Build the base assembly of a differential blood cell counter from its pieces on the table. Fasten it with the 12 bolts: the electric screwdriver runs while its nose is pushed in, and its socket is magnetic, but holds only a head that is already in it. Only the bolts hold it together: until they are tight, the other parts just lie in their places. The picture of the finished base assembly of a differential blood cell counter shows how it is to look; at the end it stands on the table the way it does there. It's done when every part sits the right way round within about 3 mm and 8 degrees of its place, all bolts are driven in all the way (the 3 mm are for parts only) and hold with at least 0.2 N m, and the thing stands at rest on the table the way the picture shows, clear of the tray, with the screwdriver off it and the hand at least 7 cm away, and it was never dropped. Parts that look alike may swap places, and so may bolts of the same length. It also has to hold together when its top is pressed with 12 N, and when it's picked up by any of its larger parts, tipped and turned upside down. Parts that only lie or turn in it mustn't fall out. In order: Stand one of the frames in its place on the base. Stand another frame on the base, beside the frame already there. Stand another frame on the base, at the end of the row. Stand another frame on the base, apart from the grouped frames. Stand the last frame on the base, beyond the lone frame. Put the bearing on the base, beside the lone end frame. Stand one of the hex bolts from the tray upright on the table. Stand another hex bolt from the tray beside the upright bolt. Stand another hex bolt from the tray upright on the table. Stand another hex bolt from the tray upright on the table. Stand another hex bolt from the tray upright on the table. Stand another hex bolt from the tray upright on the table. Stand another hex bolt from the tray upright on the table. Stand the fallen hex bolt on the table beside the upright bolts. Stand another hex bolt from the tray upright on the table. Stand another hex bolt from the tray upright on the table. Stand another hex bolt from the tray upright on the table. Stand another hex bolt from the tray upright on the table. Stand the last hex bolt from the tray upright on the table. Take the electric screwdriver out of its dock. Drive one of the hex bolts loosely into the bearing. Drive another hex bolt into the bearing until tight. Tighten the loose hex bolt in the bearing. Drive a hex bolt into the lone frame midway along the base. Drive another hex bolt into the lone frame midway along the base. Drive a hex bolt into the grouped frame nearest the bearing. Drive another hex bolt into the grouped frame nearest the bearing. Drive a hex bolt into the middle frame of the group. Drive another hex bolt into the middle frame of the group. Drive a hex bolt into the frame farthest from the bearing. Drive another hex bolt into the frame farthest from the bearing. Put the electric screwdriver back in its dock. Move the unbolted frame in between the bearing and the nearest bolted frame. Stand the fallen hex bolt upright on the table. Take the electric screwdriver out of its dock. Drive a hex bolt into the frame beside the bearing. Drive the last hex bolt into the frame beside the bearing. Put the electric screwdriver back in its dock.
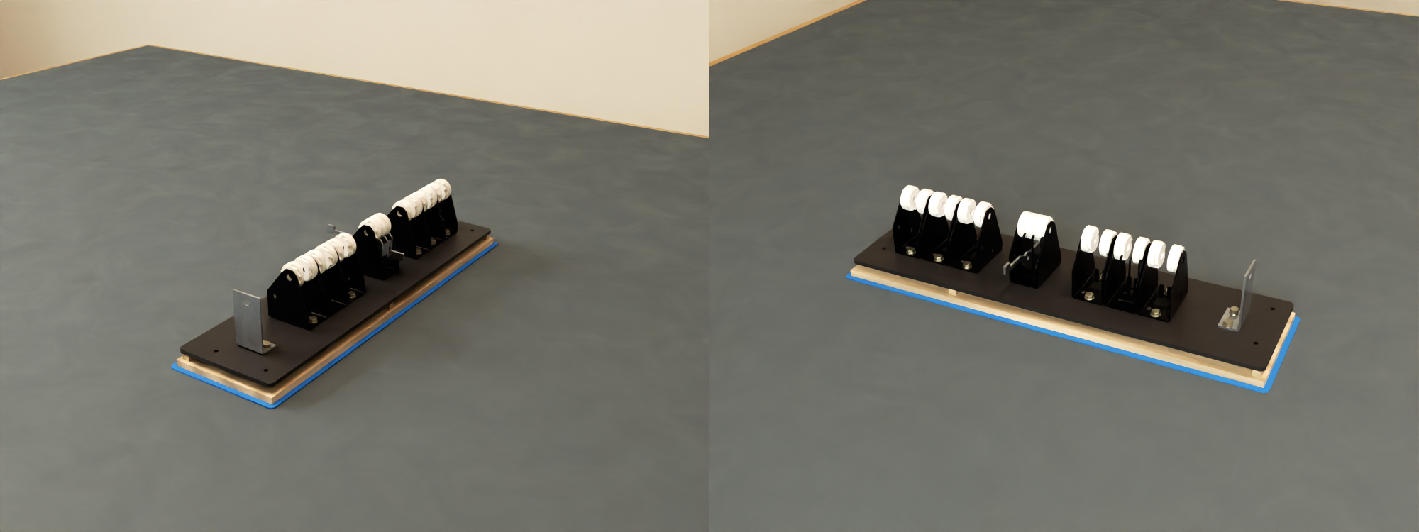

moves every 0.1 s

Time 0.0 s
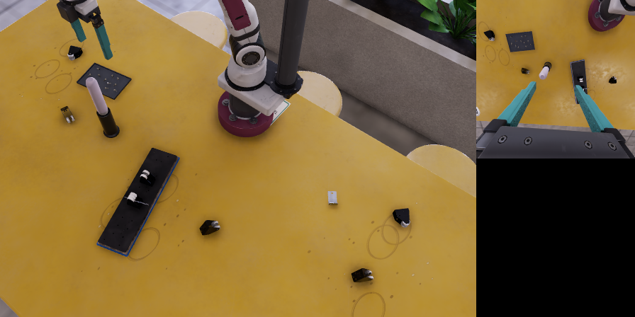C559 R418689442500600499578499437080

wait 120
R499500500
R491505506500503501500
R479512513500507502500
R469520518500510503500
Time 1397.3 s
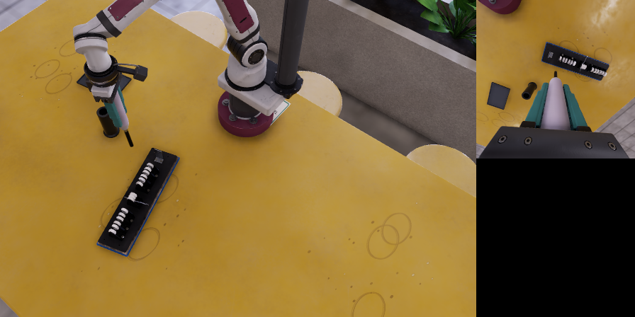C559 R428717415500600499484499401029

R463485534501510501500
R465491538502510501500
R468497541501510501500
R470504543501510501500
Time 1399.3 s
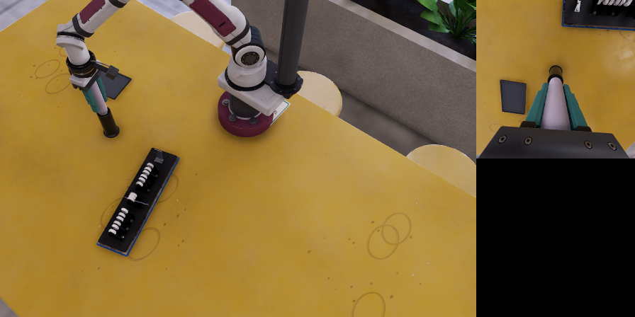C559 R405746445500600501460501408029

hold
R498502500
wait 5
R498502500500500501519
hold
hold
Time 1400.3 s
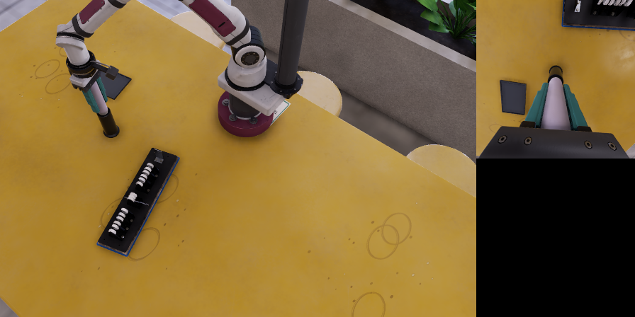C559 R405746445500600501460501408036

hold
hold
hold
R501497499
R501484498
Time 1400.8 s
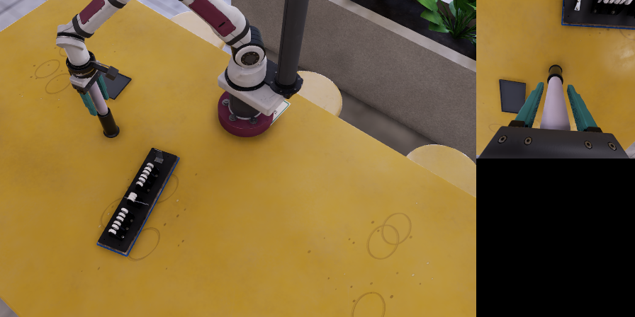C559 R405746445499600501460501408048

R501469498
R500458498
R500452499
R501451500
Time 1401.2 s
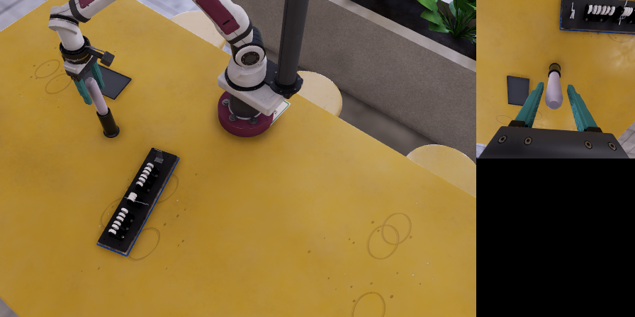C559 R405731444498600501460500408048

R502456501
R501467501
R500479501
R500490500
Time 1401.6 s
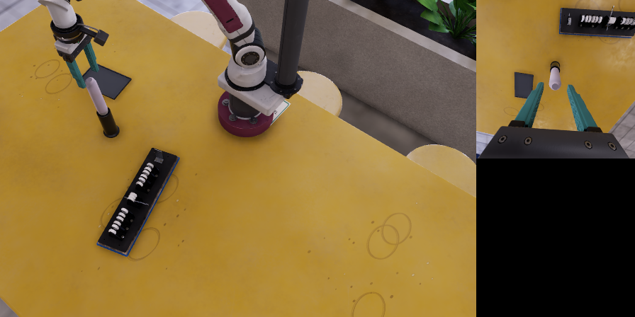C559 R406716444499600501460500408048

hold
R500500500
hold
hold
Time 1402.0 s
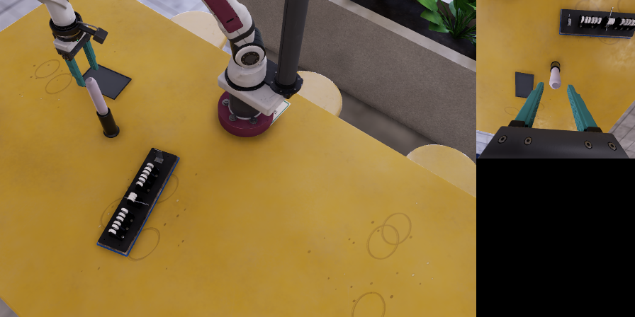C559 R406716444499600501460500408048

hold
hold
hold
hold
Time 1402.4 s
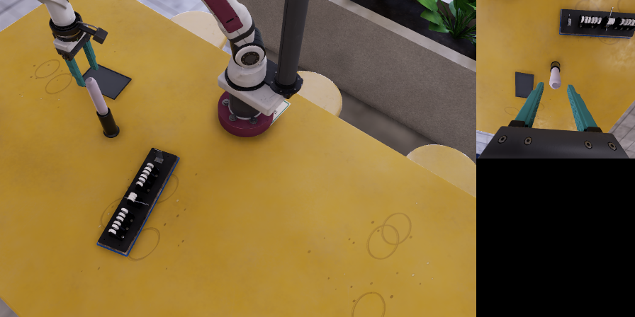C559 R406716444499600501460500408048

done
